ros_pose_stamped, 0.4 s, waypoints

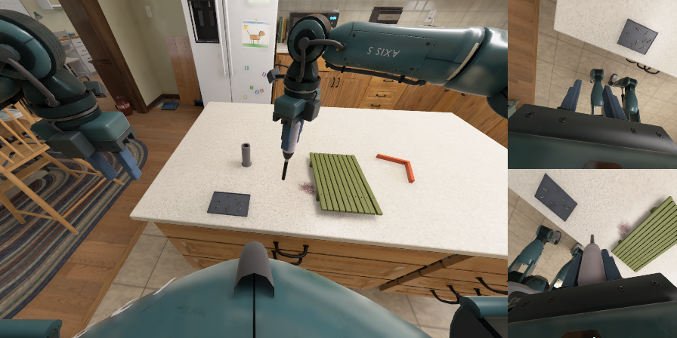R 467 -94 295, 1 0 -100, 75 -66 1, 33. L 346 264 304, 0 0 -100, 0 -100 0, 40. Base. Head 0 45. Camera 112 -1 550, 71 0 -71, 0 -100 0
right_pose: {position: {x: 0.4666, y: -0.0935, z: 0.2950}, orientation: {x: 0.912, y: 0.409, z: 0.004, w: 0.002}}
right_gripper: {position: 0.0334}
left_pose: {position: {x: 0.3461, y: 0.2639, z: 0.3041}, orientation: {x: 1.000, y: 0.002, z: 0.000, w: 0.002}}
left_gripper: {position: 0.0398}
base: {forward: 0.0000, left: 0.0000, turn_left: 0.000}
head: {pan: 0.001, tilt: 0.784}

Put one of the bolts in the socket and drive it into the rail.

right_pose: {position: {x: 0.4659, y: -0.0921, z: 0.2963}, orientation: {x: 0.912, y: 0.410, z: 0.004, w: 0.002}}
right_gripper: {position: 0.0003}
left_pose: {position: {x: 0.3453, y: 0.2650, z: 0.3049}, orientation: {x: 1.000, y: 0.001, z: -0.001, w: 0.003}}
base: {forward: -0.0039, left: -0.0302, turn_left: -0.110}
head: {pan: -0.001, tilt: 0.784}
